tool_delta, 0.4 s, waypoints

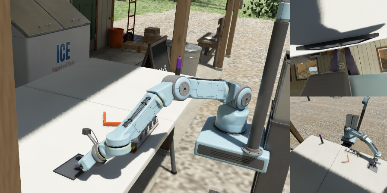R -182 691 1056, -72 64 27, -35 0 -94, 14. Base. Camera 720, 3 36 93, 100 -9 0

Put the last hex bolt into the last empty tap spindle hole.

R508503507502500502500
